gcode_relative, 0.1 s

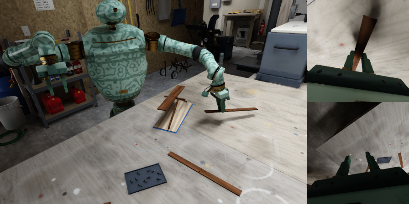R 459 -298 283, 25 3 -97, -18 98 -1, 46. L 566 474 77, 9 23 -97, -99 9 -7, 23. Base. Camera 1272 -78 601, -85 21 -48, 28 96 -6

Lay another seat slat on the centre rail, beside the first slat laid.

T2 G91 G1 X-7.6 Y-17.6 Z9.3 A-1.8 B0.0 C4.5 S12.9
